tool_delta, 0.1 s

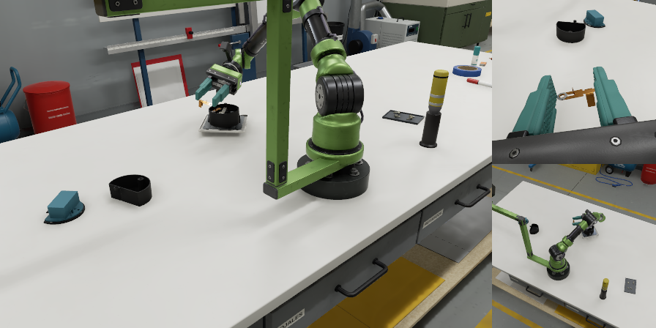R -113 372 1173, -45 29 -84, -89 -24 39, 42. Camera 1269, -1 44 90, 100 2 0

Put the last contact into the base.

R485493461471503517497
